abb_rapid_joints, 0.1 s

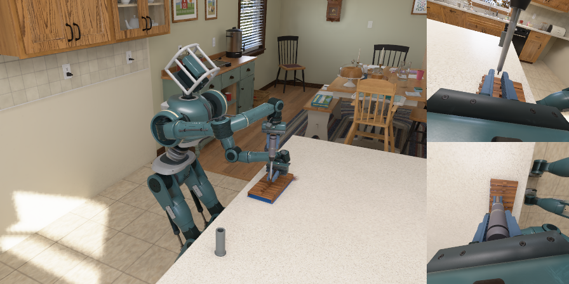R joints 101 5 -84 70 -81 100 140, 491 28 285, 0 1 -100, -96 -29 0, 32. L joints 23 -3 6 79 75 -96 101, 491 38 99, 2 -98 -19, -100 -2 0, 17. Torso joints 360. Base. Camera 1035 -1514 985, -45 80 -39, 87 49 0
T_ROB_R: MoveAbsJ [101.5,4.8,-84.4,69.7,-81.2,99.8,139.5], vmax, fine, tool0;
T_ROB_R: g_MoveTo 32.3;
T_ROB_L: MoveAbsJ [22.9,-2.6,5.6,79.1,75.1,-95.7,100.7], vmax, fine, tool0;
T_ROB_L: g_MoveTo 16.5;
Set_torso [359.9];
Set_base [0.0,0.0,0.0];

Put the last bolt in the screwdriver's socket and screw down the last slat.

T_ROB_R: MoveAbsJ [101.6,4.8,-84.4,69.7,-81.1,99.8,139.5], vmax, fine, tool0;
T_ROB_R: g_MoveTo 0.1;
T_ROB_L: g_MoveTo 11.8;
Set_base [0.0,0.1,0.0];
